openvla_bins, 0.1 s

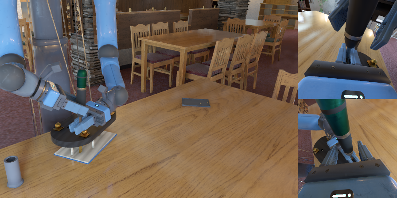R -222 23 873, 72 37 59, 46 38 -80, 62. L -240 96 882, -55 49 -68, -83 -29 47, 14. Base. Camera 573, 3 -92 -38

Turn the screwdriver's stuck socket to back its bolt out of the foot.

128 128 128 128 128 128 168 129 128 128 128 120 125 0 128 128 128
